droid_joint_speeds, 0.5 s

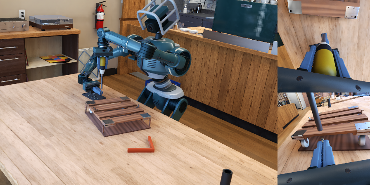R joints 40 54 -61 99 -32 49 -95, 419 -88 88, 0 99 -14, 100 0 0, 2. L joints 109 0 -86 77 -72 98 -34, 420 -76 261, -1 -1 -100, 93 -38 0, 35. Torso joints 304. Base. Camera 1506 1363 803, -65 -66 -36, -73 68 8

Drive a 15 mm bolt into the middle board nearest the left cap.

[0.00, 0.00, 0.00, 0.00, 0.00, 0.00, 0.00, 1.00, -0.03, -0.01, -0.02, 0.01, -0.02, -0.03, 0.01, 1.00, 0.000, 0.000, 0.000, 0.000]
